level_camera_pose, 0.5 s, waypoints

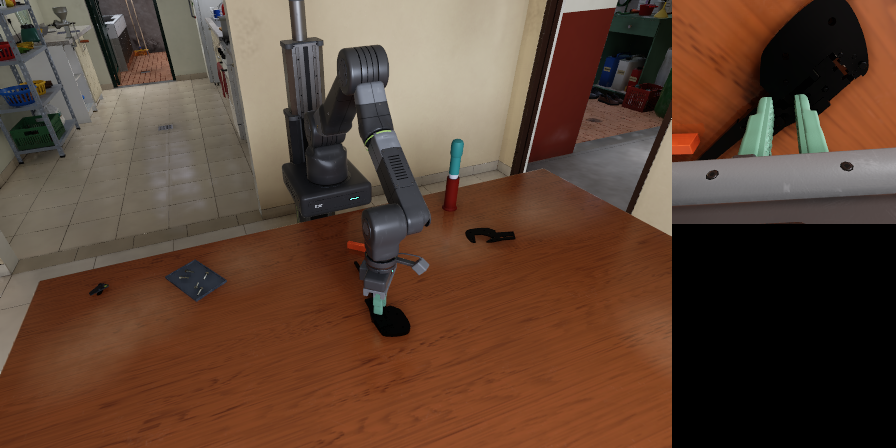R 72 674 680, 0 100 0, -35 0 -94, 18. Base. Camera 703, -2 55 84, 100 4 0
R518668420500600500465500406018 B500500500

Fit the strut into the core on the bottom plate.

R518668419499600501464500407016 B500501500
